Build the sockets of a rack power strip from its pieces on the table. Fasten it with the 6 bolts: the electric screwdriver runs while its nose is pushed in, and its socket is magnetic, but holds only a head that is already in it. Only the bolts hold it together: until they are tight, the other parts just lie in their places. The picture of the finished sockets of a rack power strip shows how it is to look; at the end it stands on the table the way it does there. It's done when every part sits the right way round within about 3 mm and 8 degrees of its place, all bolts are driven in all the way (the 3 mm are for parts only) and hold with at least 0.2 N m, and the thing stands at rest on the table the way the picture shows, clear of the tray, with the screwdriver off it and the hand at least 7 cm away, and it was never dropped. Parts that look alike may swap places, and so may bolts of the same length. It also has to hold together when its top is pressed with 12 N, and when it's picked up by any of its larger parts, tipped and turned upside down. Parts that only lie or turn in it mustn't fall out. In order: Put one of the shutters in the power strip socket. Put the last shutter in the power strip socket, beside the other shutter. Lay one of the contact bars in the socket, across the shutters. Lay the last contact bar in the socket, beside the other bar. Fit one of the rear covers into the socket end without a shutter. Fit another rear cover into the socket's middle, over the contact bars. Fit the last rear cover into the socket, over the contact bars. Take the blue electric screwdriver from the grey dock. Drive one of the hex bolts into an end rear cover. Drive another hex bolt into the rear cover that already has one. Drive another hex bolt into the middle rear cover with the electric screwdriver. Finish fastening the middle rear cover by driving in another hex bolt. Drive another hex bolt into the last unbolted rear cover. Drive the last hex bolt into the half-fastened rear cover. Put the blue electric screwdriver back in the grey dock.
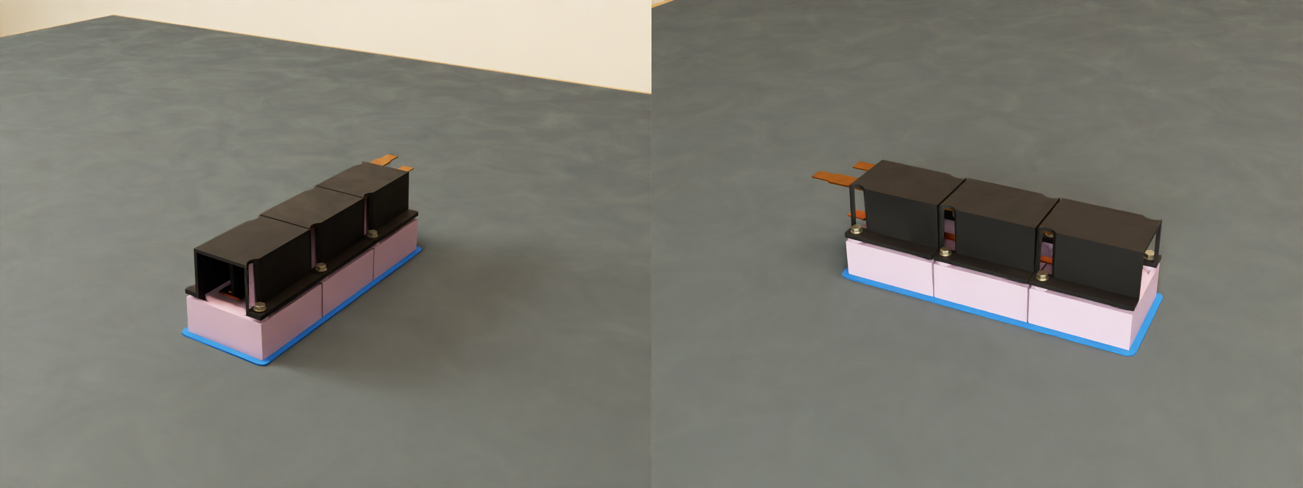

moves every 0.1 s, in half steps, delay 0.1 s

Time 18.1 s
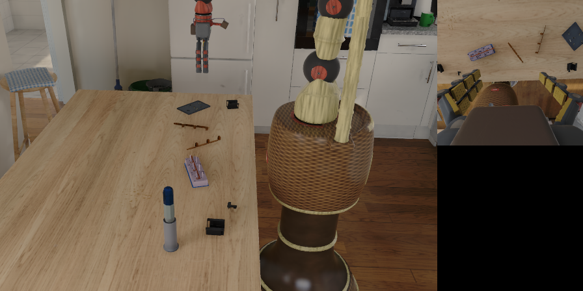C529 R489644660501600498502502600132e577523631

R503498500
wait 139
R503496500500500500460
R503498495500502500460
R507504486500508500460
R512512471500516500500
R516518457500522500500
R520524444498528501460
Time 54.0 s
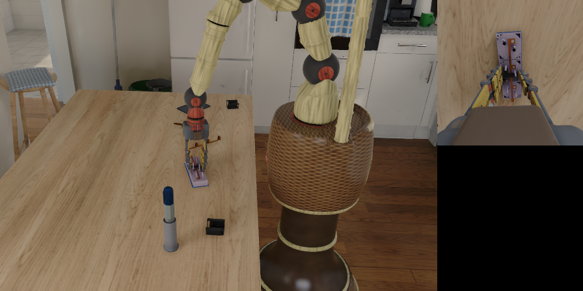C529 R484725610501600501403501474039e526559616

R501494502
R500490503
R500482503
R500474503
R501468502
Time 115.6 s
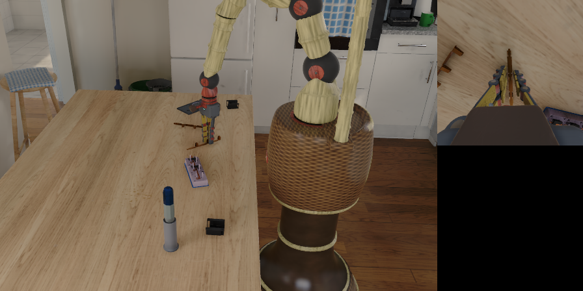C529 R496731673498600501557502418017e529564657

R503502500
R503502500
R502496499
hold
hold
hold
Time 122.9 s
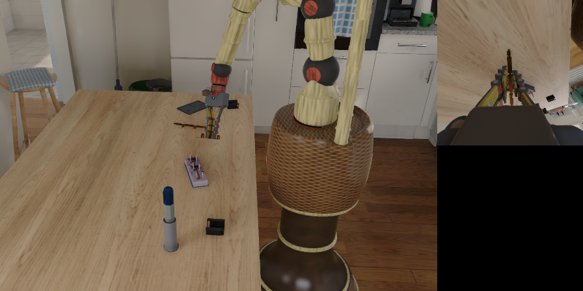C529 R500717654485583446587485453010e544564664

R511492438447468527500
R515494437447466527500e468588548
R514496439447466527500
R515500437448466525500
R511500438450466521500
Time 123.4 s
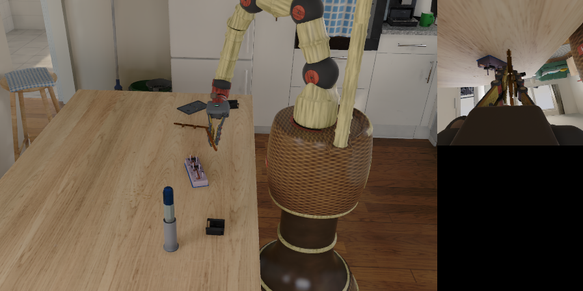C529 R502716638492546412599493487010e535585675

R510504434449466514500
R507504437451466507500e430620491
R506506442457470502500
R507510452466476497500
R506508466476484497500
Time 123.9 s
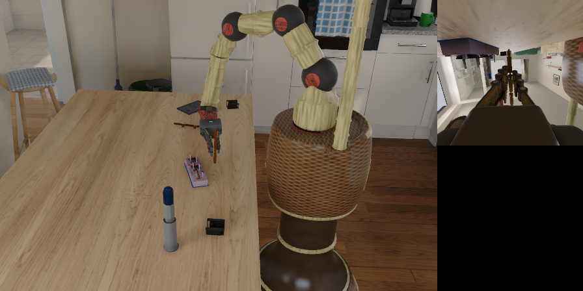C529 R503717623517509402599500517010e519611673

R506514479485490497500
R505514490
R503514497
R501510502
R501508504
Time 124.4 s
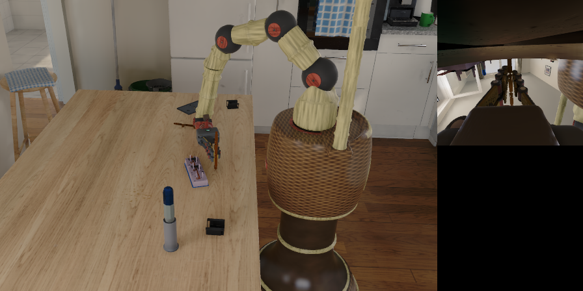C529 R504722621521502402598500521010e516619672

R498506507
R498504510504500502500
R496504514511500504500
R497502518521500506500
R497500524533500508500
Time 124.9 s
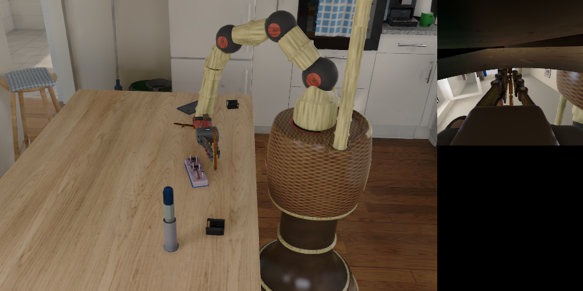C529 R503722625521508403598501521011e517617674

R497498524545500509500
R496498527554500512500
R495498528558500513500
R494502526558498513500
R494504524558498513506
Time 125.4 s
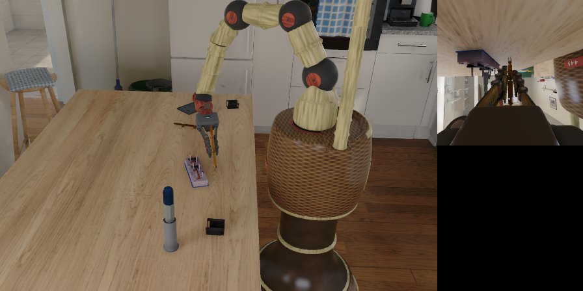C529 R501723633517553417598501521010e526589666

R494506521558498513500
R497508518558500513500
R497512515558500513500e528432434
R498514513558500513500
R499516511558500513500
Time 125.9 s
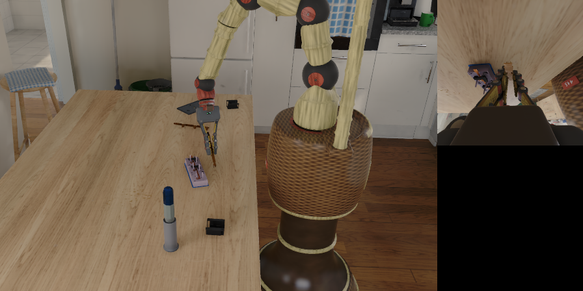C529 R500726639509589456597501522010e535569650

R502518509556500513500
R501516504549500511500
R501514502539500509500
R500508500529498507500
R502506499519498504514
